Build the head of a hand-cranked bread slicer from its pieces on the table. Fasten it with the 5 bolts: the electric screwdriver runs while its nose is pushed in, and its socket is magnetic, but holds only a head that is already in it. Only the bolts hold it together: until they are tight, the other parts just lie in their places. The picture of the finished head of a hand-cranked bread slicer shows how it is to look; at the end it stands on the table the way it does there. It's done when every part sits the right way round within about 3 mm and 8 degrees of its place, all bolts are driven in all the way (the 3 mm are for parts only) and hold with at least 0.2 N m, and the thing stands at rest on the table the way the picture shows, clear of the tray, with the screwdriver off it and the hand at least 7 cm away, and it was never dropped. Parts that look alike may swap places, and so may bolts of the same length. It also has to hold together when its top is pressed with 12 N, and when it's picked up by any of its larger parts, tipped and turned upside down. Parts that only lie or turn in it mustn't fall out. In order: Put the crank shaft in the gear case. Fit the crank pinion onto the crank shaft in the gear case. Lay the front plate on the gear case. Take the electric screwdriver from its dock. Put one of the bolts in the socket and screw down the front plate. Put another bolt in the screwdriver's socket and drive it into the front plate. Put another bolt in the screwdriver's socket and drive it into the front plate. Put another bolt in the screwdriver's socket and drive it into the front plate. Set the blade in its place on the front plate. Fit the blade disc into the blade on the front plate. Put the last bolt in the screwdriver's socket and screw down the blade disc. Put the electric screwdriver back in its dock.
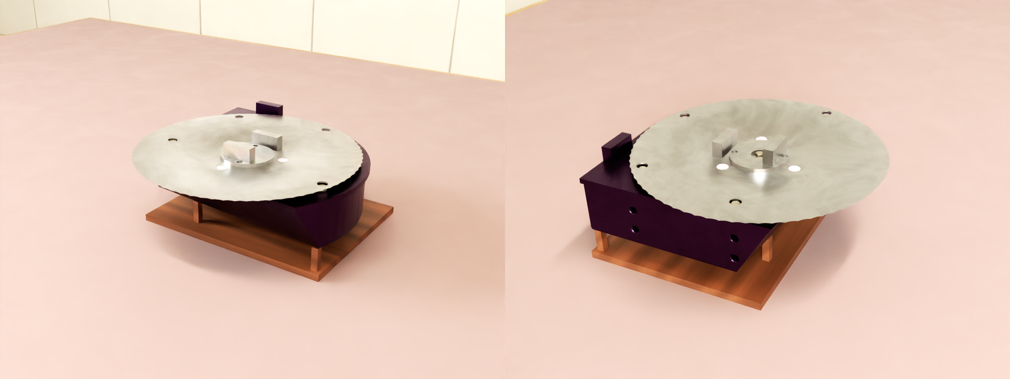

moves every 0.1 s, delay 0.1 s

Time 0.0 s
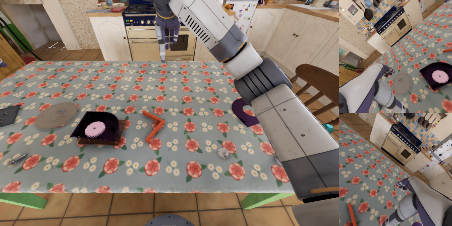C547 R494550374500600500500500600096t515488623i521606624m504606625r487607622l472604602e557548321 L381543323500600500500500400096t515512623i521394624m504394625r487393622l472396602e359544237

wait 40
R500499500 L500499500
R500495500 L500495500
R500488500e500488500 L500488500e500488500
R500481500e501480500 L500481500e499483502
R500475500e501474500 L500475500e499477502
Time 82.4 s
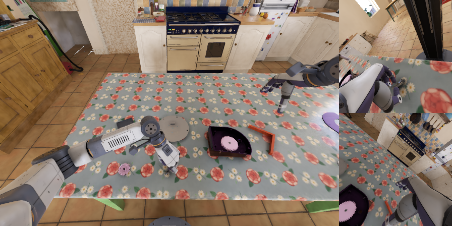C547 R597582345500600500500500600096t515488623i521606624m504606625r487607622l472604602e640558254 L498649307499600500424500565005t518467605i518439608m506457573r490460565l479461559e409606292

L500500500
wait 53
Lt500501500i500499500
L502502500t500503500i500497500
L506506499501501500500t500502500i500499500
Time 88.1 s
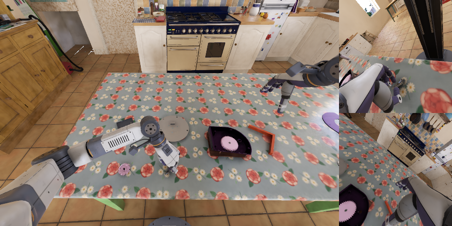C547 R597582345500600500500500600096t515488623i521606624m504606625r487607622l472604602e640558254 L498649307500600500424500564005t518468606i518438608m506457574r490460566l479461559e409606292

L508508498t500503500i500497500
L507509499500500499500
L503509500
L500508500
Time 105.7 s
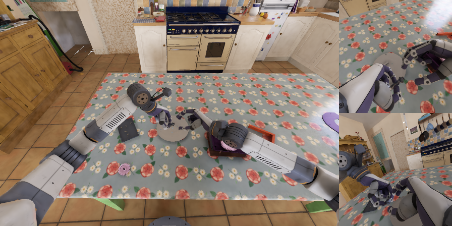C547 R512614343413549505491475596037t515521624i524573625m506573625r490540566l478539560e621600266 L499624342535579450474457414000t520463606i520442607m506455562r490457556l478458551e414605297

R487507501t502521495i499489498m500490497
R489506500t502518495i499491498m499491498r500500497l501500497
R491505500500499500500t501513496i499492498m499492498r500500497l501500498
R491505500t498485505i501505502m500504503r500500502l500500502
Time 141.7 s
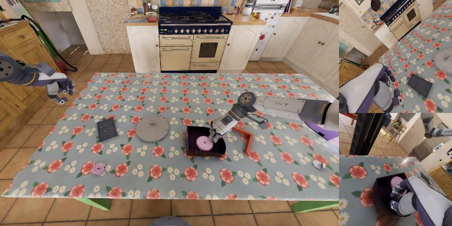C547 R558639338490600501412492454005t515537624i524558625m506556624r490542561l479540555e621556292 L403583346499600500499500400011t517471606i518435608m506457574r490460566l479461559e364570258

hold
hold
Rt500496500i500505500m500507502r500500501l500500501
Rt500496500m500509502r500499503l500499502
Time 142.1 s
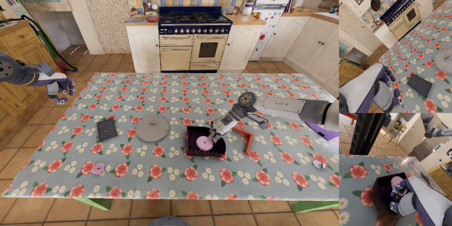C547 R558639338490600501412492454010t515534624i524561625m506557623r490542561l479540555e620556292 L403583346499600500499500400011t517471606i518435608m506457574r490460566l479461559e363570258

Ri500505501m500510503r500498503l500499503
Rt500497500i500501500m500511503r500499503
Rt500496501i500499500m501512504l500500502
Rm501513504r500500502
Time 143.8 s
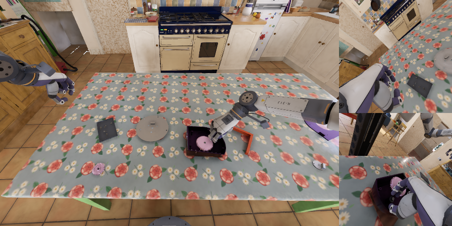C547 R558637337491600501411492454024t515528624i524565625m506569626r490540566l478539559e621555291 L403583346499600500499500400011t517471606i517435608m506457574r490460566l479461559e363569258

R506482496t500507499i499497499m500494498r500500499
R509484497t501519496i499493498m499483495r500500498l501500498
R508488498t502528491i498489497m499481494r500500497
R504494499t502523492i499490497r500500497l501501497
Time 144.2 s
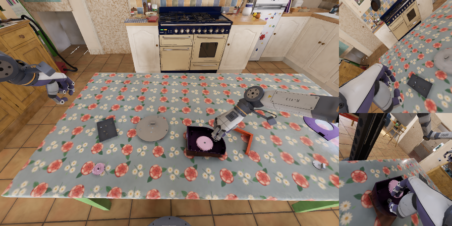C547 R561630336491600501411492454013t516535623i523561624m506566624r490540564l479539558e624552288 L403583346499600500499500400011t517471606i517435608m506457574r490460566l479461559e364570258

R501498500t499489503i501507502m500502502r500500502l500500502
Rr500500502l500500502
Rt499482505i501508502
Rr500500501l500500501
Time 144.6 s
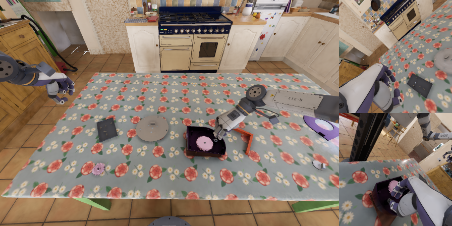C547 R561629336491600501411492454016t515533623i524564625m506564625r491540565l479539559e624552287 L403583346499600500499500400011t517471606i517435608m506457574r490460566l479461559e364570258

hold
hold
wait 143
R494495505502502503500 L502507494500496500500
R487489511504505508500 L506517487500491500500t500502500i500498500
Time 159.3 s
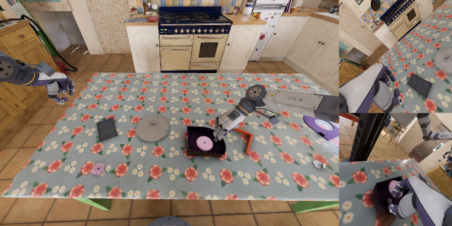C547 R561629336491600501411492454022t515528624i524565625m506565625r491540566l479539559e624552287 L403583346499600500499500400011t517471606i517435608m506457574r490460566l479461559e364570258

R478482517508508513500 L509529479500486500500
R472477523510511516500 L512537473500482500500t500502500
R469472527511513518500 L512542471500480500500t499506501i499495500
R469469529512515520500e503505495 L511543473500480500500t500502500i500498500
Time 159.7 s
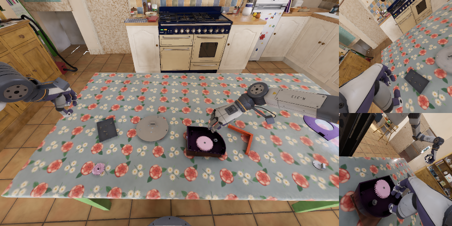C547 R552622344475596513409482463022t515528624i524565625m506565625r491540566l479539559e625553286 L406594338499600500518500402013t517473606i517433608m506457574r490460566l479461559e361567251

R472465532512516520500 L510544474500479500500t498509501i499491499
R476461535511518520500 L511544474500479499500t499504500i500498500
R482459535511520519500 L512543473500479499500t498511504i498489505
R488459535510521519500 L514542473500479500500t500505503i499496503
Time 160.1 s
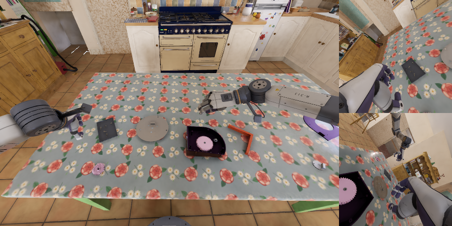C547 R539607358456582535410461479022t515528624i524565625m506565625r491540566l479539559e626556285 L411612327500600500546500411024t516480607i517426608m506457574r490460566l479461559e361570248

R498458535508522518500 L515542472499479500500t499508507i499491507
R508457535507524518500 L514543470499479500500
R517457534505526517500 L513542471499479500500
R524460531503527516500 L512539474500481501500
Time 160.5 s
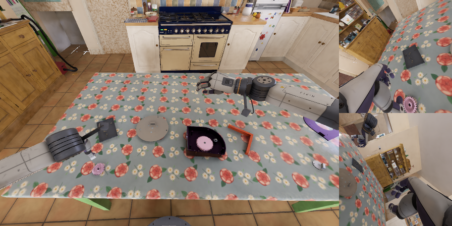C547 R538588374452565559420440501022t515528624i524565625m506565625r491540566l479539559e628561282 L417630315501600500571500430037t515489614i515417615m506457574r490460566l479461559e366585249

R531463528501528515500 L508534481500487501500
R538468524498529514500 L503527489500494500500
R546474518494530513500 L501517495e502503498
R551482510490530512500
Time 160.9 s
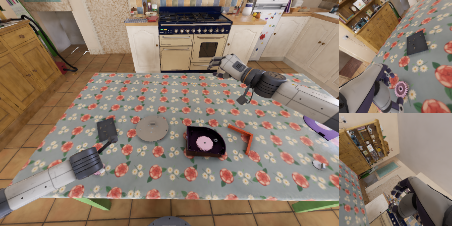C547 R551572386467555577442424529022t515528624i524565625m506565625r491540566l479539559e630564277 L420645306500600500584500445038t515490615i515416616m506457574r490460566l479461559e372597247

R554490502487529511500
R555498495483528510500 L500499500499500500500
R552506484479525508500
R547512474475521506500
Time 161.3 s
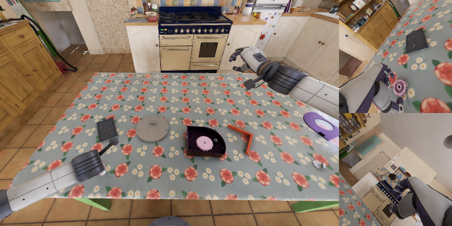C547 R574568388489566574474426562022t515528624i524565625m506565625r491540566l479539559e634558270 L420646306500600500584500445038t515490615i515416616m506457574r490460566l479461559e372597247

R539516466473517504500
R531517461473513503500 L500500500
R523517456473508502500
R518516453473504502500
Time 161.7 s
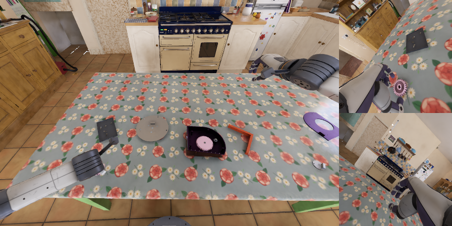C547 R592575374500589546498454589022t515528624i524565625m506565625r491540566l479539559e638553261 L420646306500600500584500445038t515490615i515416616m506457574r490460566l479461559e372597247

R514513452475501501500
R511510453477499500500
R508507462482498499500
R505504475487499500500
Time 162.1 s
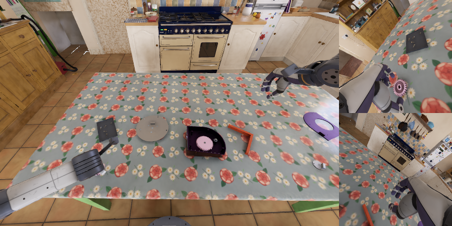C547 R598581352500599512502488599022t515528624i524565625m506565625r491540566l479539559e640552252 L420646306500600500584500445038t515490615i515416616m506457574r490460566l479461559e372597247

R503502487492499500500
R501501495
hold
hold
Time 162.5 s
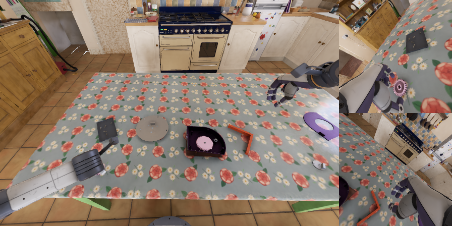C547 R600582344500600500500500600022t515528624i524565625m506565625r491540566l479539559e641552250 L420646306500600500584500445038t515490615i515416616m506457574r490460566l479461559e372597247

hold
R500500501
hold
hold
hold
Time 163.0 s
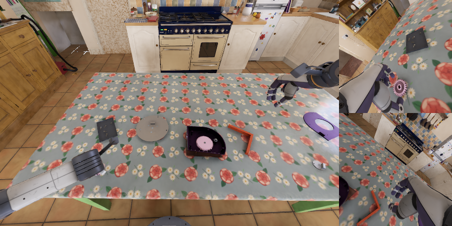C547 R600582344500600500500500600022t515528624i524565625m506565625r491540566l479539559e641552250 L420646306500600500584500445038t515490615i515416616m506457574r490460566l479461559e372597247

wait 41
L499502500
L495507501
L492512501
L494513501501499500500
L497511500
